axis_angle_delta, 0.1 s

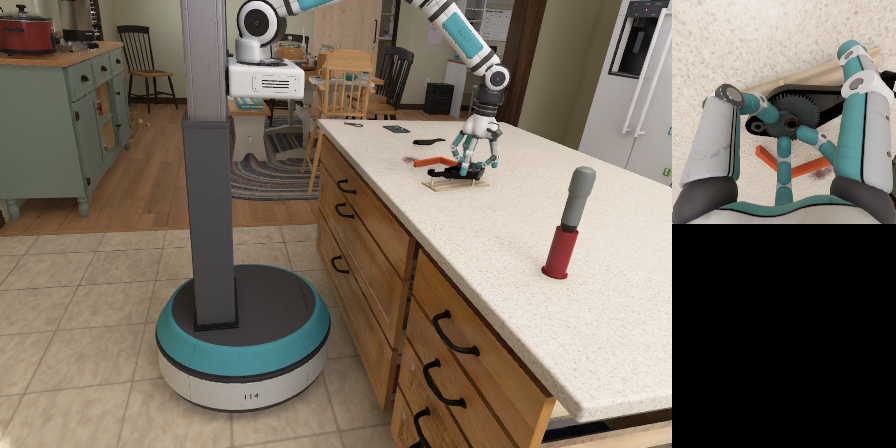R 657 -208 818, -7 2 -100, -50 86 5, 31, tips 0 -23 132, 89 -29 145, 14 19 132, -13 19 132, -89 -29 145. Base. Camera -51 -1357 1184, 23 88 -41, 97 -23 6

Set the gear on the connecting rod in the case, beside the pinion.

position: 0.0 0.0 -0.3; gripper: 1.6; thumb: 0.0 1.2 -0.8; index: 0.0 0.0 0.0; middle: -0.7 -1.1 -0.9; ring: 0.6 -0.8 -0.6; little: -0.1 0.0 0.0
base: 0.0 0.0 0.0
